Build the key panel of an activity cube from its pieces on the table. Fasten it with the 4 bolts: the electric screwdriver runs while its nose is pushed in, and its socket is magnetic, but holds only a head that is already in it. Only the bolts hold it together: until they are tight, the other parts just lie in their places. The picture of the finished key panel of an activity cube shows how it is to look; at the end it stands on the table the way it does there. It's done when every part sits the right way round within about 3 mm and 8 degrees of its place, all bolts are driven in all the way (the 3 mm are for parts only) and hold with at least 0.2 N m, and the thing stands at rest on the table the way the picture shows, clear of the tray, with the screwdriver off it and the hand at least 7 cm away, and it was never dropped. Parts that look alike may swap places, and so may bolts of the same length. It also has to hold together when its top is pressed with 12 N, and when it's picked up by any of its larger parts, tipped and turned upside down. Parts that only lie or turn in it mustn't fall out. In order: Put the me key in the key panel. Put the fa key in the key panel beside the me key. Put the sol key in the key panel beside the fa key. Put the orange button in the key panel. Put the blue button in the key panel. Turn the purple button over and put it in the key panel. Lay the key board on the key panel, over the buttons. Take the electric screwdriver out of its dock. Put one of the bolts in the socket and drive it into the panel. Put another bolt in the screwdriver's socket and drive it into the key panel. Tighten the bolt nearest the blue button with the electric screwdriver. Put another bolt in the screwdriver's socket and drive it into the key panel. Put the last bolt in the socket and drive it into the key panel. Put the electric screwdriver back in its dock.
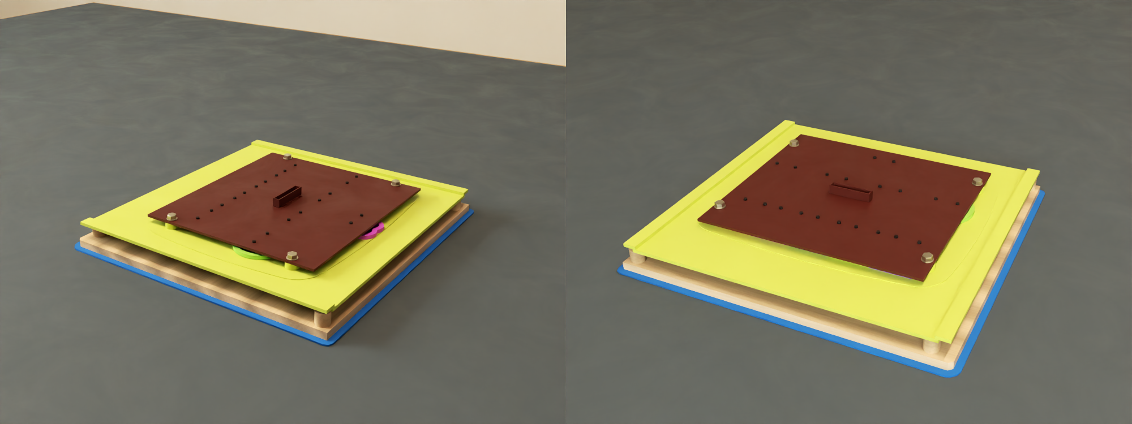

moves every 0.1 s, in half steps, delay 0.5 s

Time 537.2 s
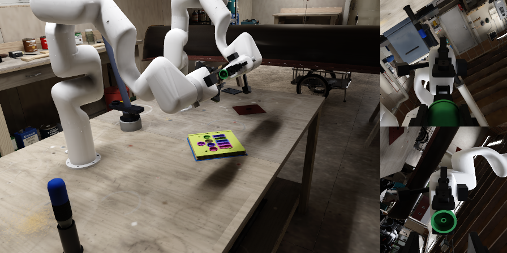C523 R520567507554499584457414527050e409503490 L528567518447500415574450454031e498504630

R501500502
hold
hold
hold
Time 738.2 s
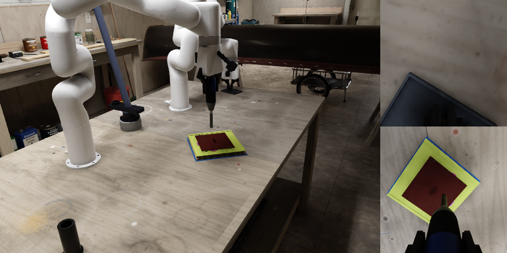C523 R514580516501600500433500426037e409502501 L556635706495598482404500529006e504507657

hold
L500502500500500500505
hold
hold
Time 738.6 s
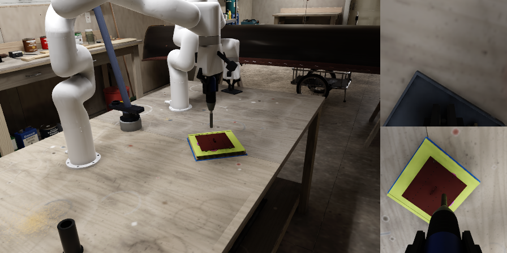C523 R514580516501600500433500426037e409502501 L557636706495598482404500530006e506507658

L500500500
hold
L500496500
L500492500
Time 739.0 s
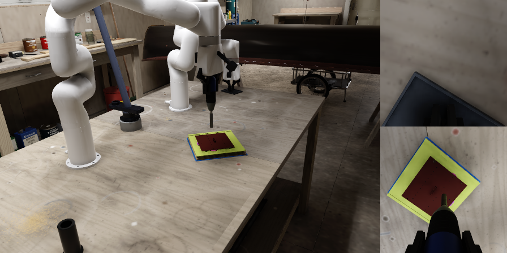C523 R514580516501600500433500426037e409502501 L557637706495598482404500529010e506508658

L502482503505500497500
L501474506511500496500
L505464516524500493500
L506462522536500490500
L509466520535500489500
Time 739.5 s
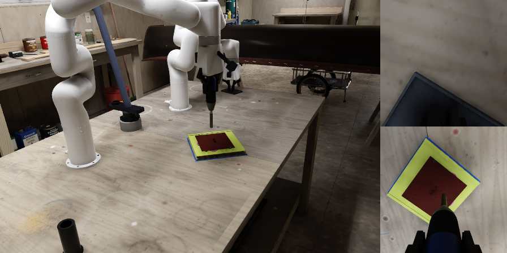C523 R514580516501600500433500426037e409502501 L557637706495598482404500529012e506507658

L506476515527500491500
L502488508516500495500
L502496503508500498500
hold
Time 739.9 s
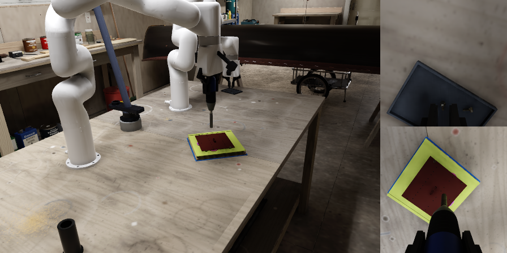C523 R514580516501600500433500426037e409502501 L558630709500600498404500529012e498504653

hold
hold
hold
hold
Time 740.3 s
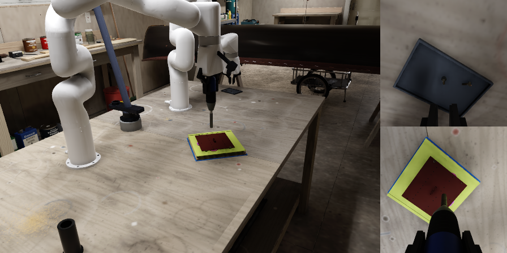C523 R514580516501600500433500426037e409502501 L559626711504599512404500529012e494503650

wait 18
L500504500
L500510500
L499522498500500500503
L497534499500500500503
L497542499500500500503
L500536500500500500495
L502526499
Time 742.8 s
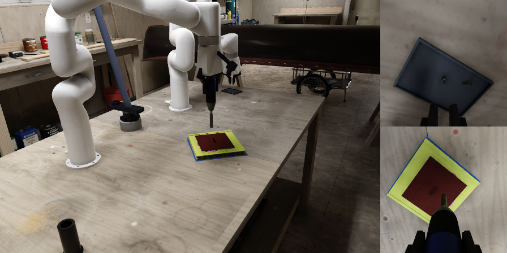C523 R514580516501600500433500426037e409502501 L559627711504599512404500529012e494503651

L501518502
L499512503
L500506500
L500504500
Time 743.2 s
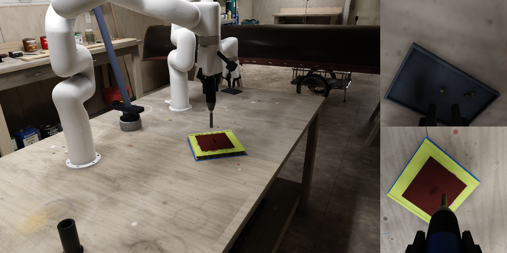C523 R514580516501600500433500426037e409502501 L558634711504599512404500529014e500505653

hold
hold
hold
hold
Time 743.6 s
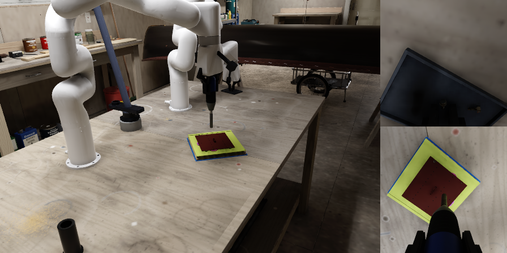C523 R514580516501600500433500426037e409502501 L559637711504599512404500529010e503506654

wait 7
L499502498
L499500498
hold
hold
hold
hold
hold
hold
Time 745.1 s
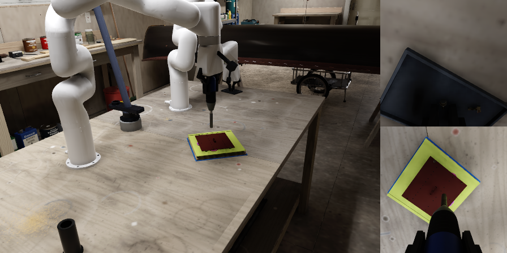C523 R514580516501600500433500426037e409502501 L558638711504599512404500529010e502505654

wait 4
L500500500500500500495
L500500500500500500495
L500500500500500500495
L501500502500500500495
hold
L500500500
hold
hold
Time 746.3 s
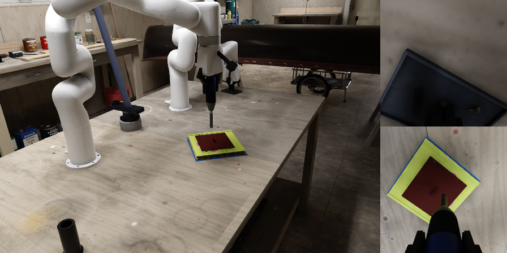C523 R514580516501600500433500426037e409502501 L558638711504599512404500529002e502505654

hold
hold
hold
hold
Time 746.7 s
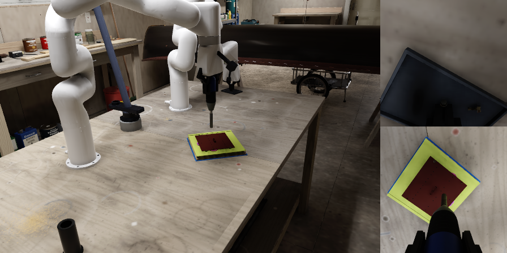C523 R514580516501600500433500426037e409502501 L558638711504599512404500529002e503505654

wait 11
L500494500
L501488497
L498478489498500501500
L495476475495500503500
L494476457491502505500
L493482437486504508500
L494488418481504511500
L496494405476504514500
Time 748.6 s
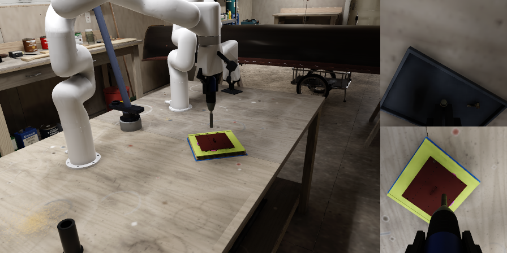C523 R514580516501600500433500426037e409502501 L558635710503599511404500530002e500505653

L504498400476506514500
L513498404476506514500
L523498405474504515500
L530498401474504515500
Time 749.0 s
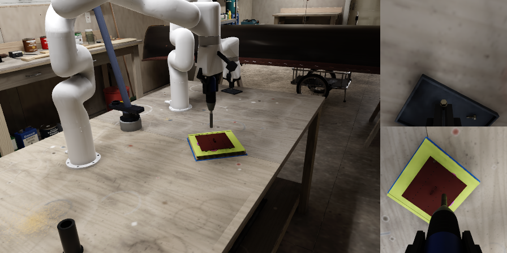C523 R514580516501600500433500426037e409502501 L557631698499600502405498531002e494502649

L531498403476504514500
L530500401475506512500
L524500398475504512500
L519498401478504510500
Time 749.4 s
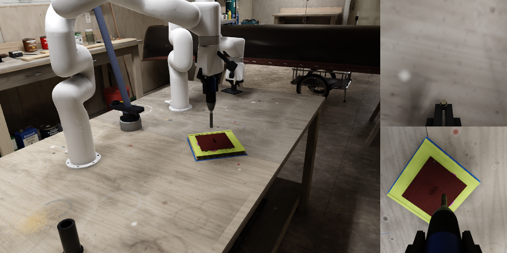C523 R514580516501600500433500426037e409502501 L559631677488598485407494536002e495502647

L512496398478504510500
L504498400478502510500
L498498397477502509500
R501498502 L490498397477502509500
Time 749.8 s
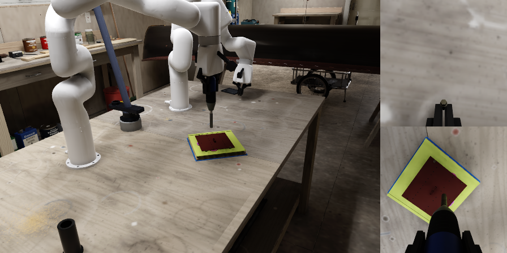C523 R514580516501600500433500426037e409502501 L565630656478592469409492540002e502504646

R504498507500502500500 L487496399477502509500
R510498517500506500500 L480496398478504510500
R516498532500510500500 L474496404478504510500
R525498543500514500500 L468498405477502509500
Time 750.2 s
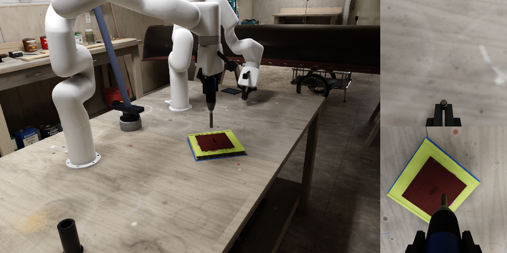C523 R514580516501600500433500426037e409502501 L566630634470585456410491544002e507506645

R533498557500516500500 L462500407476502510500
R541498562500520500500 L458500409476502510500
R543498565500520500500 L456498412476502510500
R543498565500520500500e551524519 L455498415474502511500
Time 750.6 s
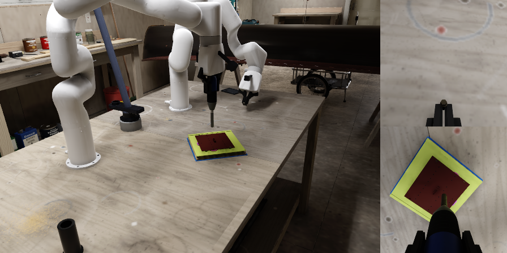C523 R516580519501600500430500429037e412503501 L562629612463574444412492548002e510507642

R543498570502522499500 L455496411472502512500
R542498568501522497500 L462496411474500511500
R542500564499522498500 L475496413475500508500
R541498566500520500500 L479500417477500509500
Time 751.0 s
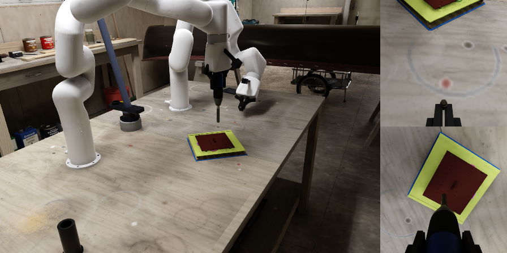C523 R524581532500600500421500439037e422507503 L554629592457561433414495550002e513508640

R537498559500518500500 L487500434484500505500
R534496550502516499500 L490502448489500504500
R524494537502512499500 L495502468
R513496522499506498500 L493504488
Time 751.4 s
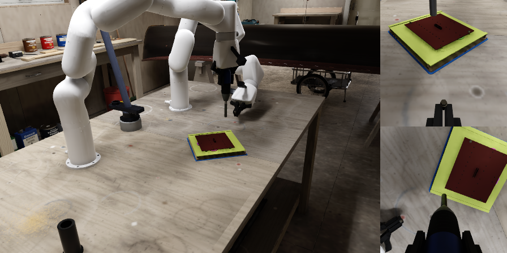C523 R533581546501600500412501453037e433513508 L546628573452544424415498552002e519512638

L498500497
R502498503
hold
L500502500
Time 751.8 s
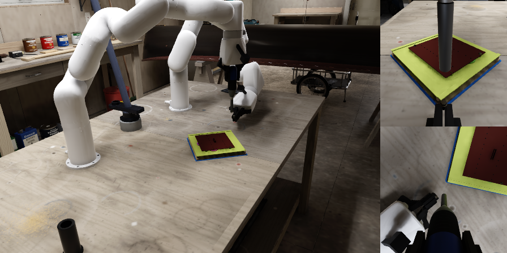C523 R540581557500600501407500463037e442522513 L543628562450535421415499553002e524515636

hold
hold
hold
hold
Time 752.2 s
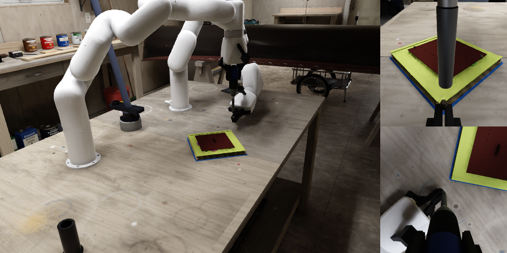C523 R540580558501600500407501464037e443523514 L543628561451535420415499553002e524515636

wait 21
R500498500
R500504500
R500510500500498500500
R500520500
R500524500500498500500
R500522500
R501514502 L501498502
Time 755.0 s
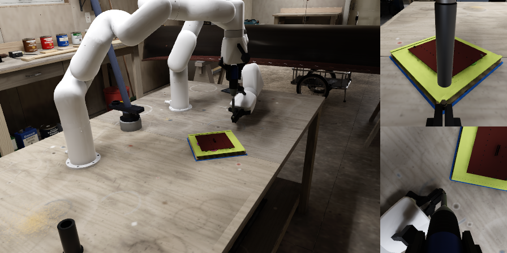C523 R540581558501600500407501464037e443523514 L543628561451535420415499552002e524515636

R501506502
R501504502
R500502500
hold
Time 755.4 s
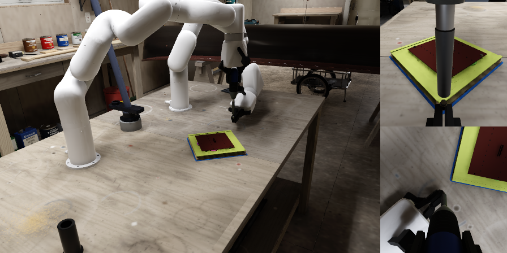C523 R540585558500600500407500463037e443523514 L543628561451535420415499552002e524515636

hold
hold
hold
hold
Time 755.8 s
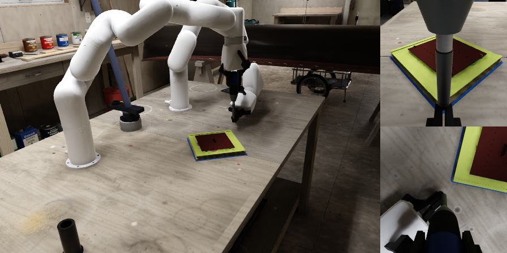C523 R541587558501600500407501463037e444523514 L543628561451535420415499552002e524515636

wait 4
L500498500497500499500
hold
hold
R500498500500504500500
R500498500500512500500
R500498500500520500500
R500498500500522500500
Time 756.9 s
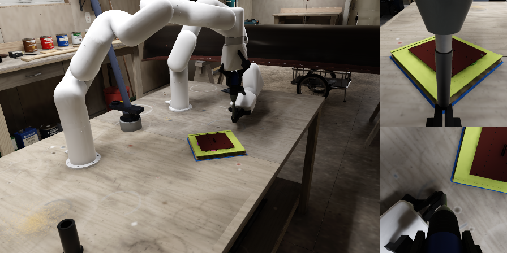C523 R541587558501600500407501463037e444523514 L543628561451535420415500552002e524515636

R500498500500516500500
R499498498500508500500
hold
R500498500
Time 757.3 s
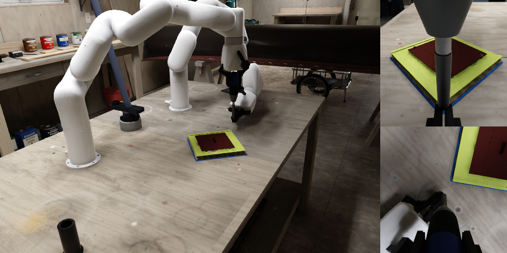C523 R541587558501600500404501470037e443523514 L543628561451535420415500553002e524515636

hold
hold
hold
hold
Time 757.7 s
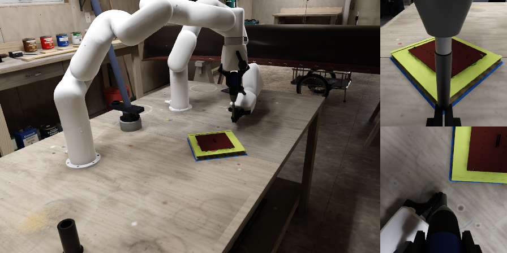C523 R541587558501600500403501478037e443522514 L543628561451535420415500553002e524515636

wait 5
L500500500500500500514
L500500500500500500506
hold
hold
R500494500
R500490500
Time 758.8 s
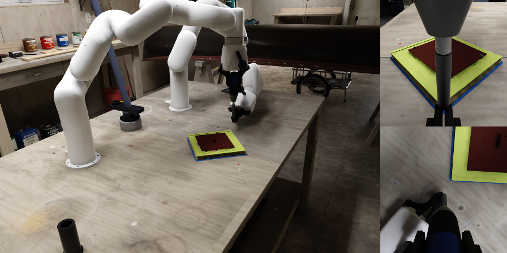C523 R541587558501600500403501478037e443523514 L543628561451535420415500552002e524515636

R498486497
R494482490
R486482476500498500500
R477486458500496500500
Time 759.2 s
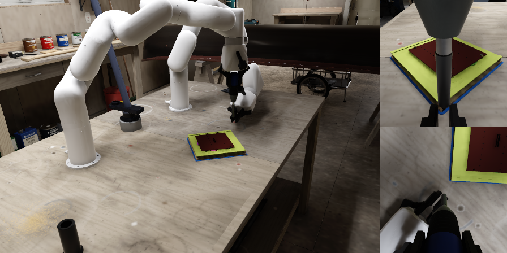C523 R541587558500600500403500478037e443523514 L543628561451535420415500552012e524515636

R467492440500494500500
R459498429500494500500 L501498502498500501500
R455504427500494500500 L505494504497500502500
R455506427501492502500 L507490508493500504500
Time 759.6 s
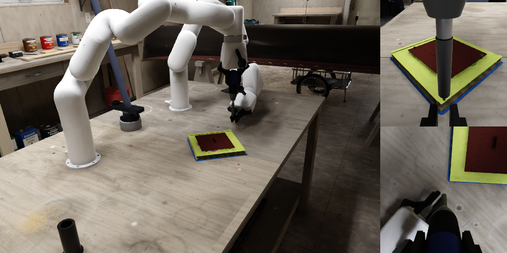C523 R539584556501600500403501477037e441520513 L543628561451535420415500552012e524515636

R452506422499492503500 L508488509491500508500
R454504421500494500500 L507486512487500510500
R453506423500494500500 L508484514486500508500
R454506425500494500500 L508484514488500507500
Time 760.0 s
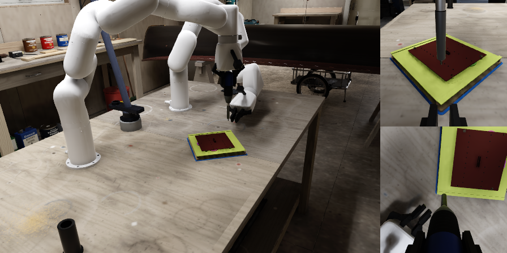C523 R531584542501600500404501473037e431511507 L543628562451533420415500552012e525516636

R453506423499492503500 L506488510490500506500
R455506427499492503500 L504492507493500504500
R460510431500494500500 L502496503
R466514441500496500500 L503498501498500501500
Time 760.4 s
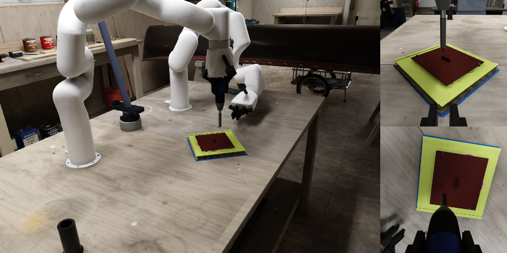C523 R521586526501600500405501468037e418505502 L545625564449524417415500552012e527518639

R476520463
R489522481
R497522490
R498514497500498500500
